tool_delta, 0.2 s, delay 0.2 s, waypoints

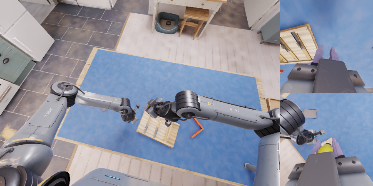R 48 602 155, -36 87 34, 69 0 73, 37. L -50 853 115, 11 99 3, -69 5 72, 27. Base. Camera 932, 0 93 36, 100 0 0

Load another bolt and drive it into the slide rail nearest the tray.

R514492504499500502463 L507588499502495519503 B500501500
